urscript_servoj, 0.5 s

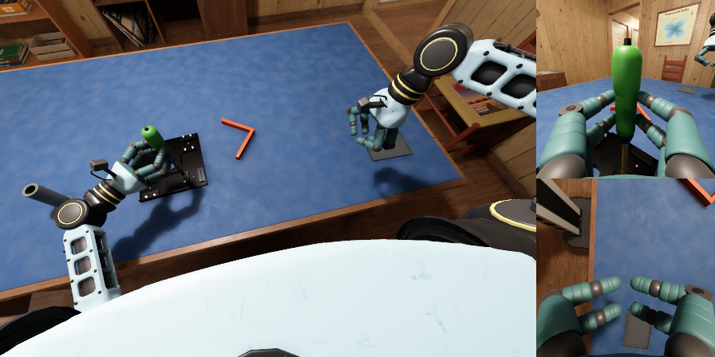R joints 41 88 -43 123 101 -82 28, 366 -303 951, -2 26 -97, 99 11 0, 9, tips 19 -13 109, 19 13 109, -19 13 109, -19 -13 109. L joints -14 8 17 109 99 -64 8, 465 185 927, 63 -78 2, -78 -63 1, 22, tips 19 20 130, 19 -18 130, -19 -19 130, -19 19 131. Torso joints 691. Base. Camera 111 -15 1370, 43 -10 -90, -22 -97 0
servoj([0.7177, 1.5356, -0.7546, 2.1530, 1.7588, -1.4269, 0.4811]) # right
rq_move(234) # right
set_thumb([0.019, -0.013, 0.109]) # right
set_index([0.019, 0.013, 0.109]) # right
set_middle([-0.019, 0.013, 0.109]) # right
set_ring([-0.019, -0.013, 0.109]) # right
servoj([-0.2432, 0.1430, 0.2942, 1.9009, 1.7349, -1.1251, 0.1434]) # left
rq_move(205) # left
set_thumb([0.019, 0.020, 0.130]) # left
set_index([0.019, -0.018, 0.130]) # left
set_middle([-0.019, -0.019, 0.130]) # left
set_ring([-0.019, 0.019, 0.131]) # left
set_torso([0.691])
set_base([0.000, 0.000, 0.0000])

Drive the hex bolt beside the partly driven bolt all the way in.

servoj([0.7193, 1.5312, -0.7535, 2.1504, 1.7577, -1.4315, 0.4825]) # right
set_thumb([0.019, -0.012, 0.109]) # right
set_index([0.019, 0.012, 0.109]) # right
servoj([-0.2436, 0.1398, 0.2919, 1.8876, 1.7346, -1.1264, 0.1335]) # left
rq_move(239) # left
set_thumb([0.018, -0.008, 0.117]) # left
set_index([0.018, 0.021, 0.104]) # left
set_middle([-0.020, 0.022, 0.103]) # left
set_ring([-0.020, -0.022, 0.104]) # left
